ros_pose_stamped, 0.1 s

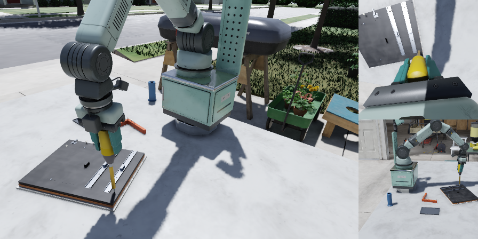R 509 64 184, -12 -5 -99, -38 92 0, 40. Camera 778 489 527, -70 -53 -48, -61 79 3
pose: {position: {x: 0.5092, y: 0.0636, z: 0.1837}, orientation: {x: 0.195, y: -0.979, z: 0.013, w: 0.063}}
gripper: {position: 0.0396}

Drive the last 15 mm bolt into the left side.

pose: {position: {x: 0.5092, y: 0.0636, z: 0.1827}, orientation: {x: 0.195, y: -0.979, z: 0.013, w: 0.063}}
gripper: {position: 0.0296}
